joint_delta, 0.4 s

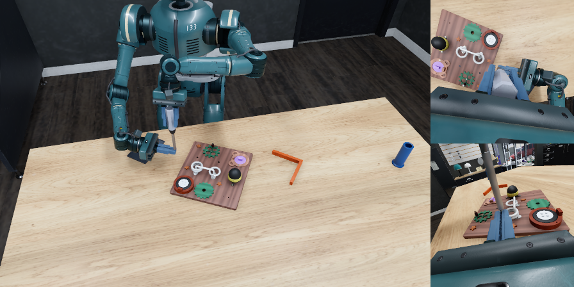R joints 36 10 -34 65 -71 66 -85, 520 51 93, 0 99 -11, 100 0 0, 2. L joints 97 23 -84 92 -102 91 -111, 531 60 252, 34 0 -94, 0 -100 0, 28. Torso joints 350. Base. Camera 1373 361 1044, -69 -11 -72, -15 99 -1

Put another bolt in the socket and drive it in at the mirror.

R500499503502506501498499 L497500495503494498502473 B500500500
